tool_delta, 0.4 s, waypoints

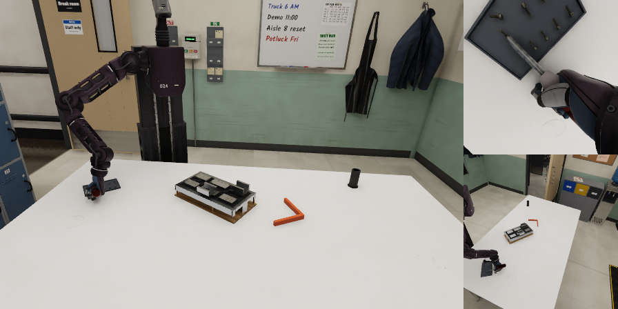R -593 652 981, -68 51 -54, 50 85 17, 0, tips 31 55 85, 16 29 61, 5 27 61, -7 23 59, -18 23 58. Base. Camera 671, 1 41 91, 100 -2 0

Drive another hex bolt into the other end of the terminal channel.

R509498499500500500500t497503499i502510484m500510485r498511483l498511480 B500500500
